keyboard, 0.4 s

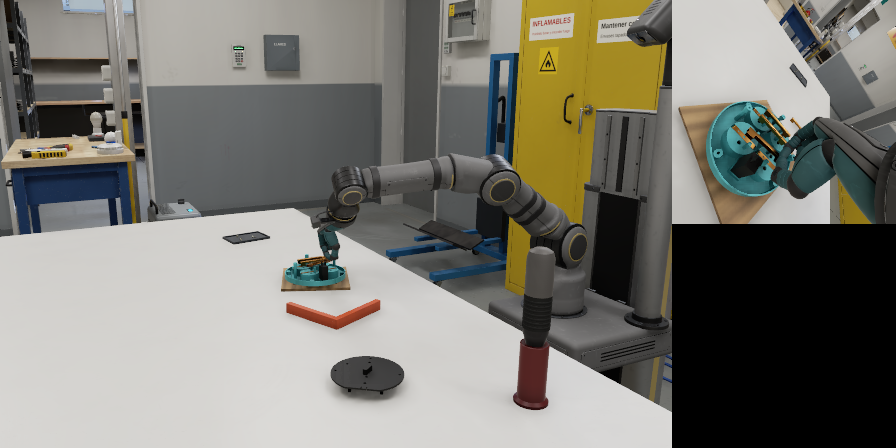R -16 399 1312, 7 100 4, -40 -1 92, 0, tips 15 34 90, 16 44 91, 5 37 54. Base. Camera 448, 0 23 97, 100 1 0

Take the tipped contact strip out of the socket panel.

> d10 r13 w3
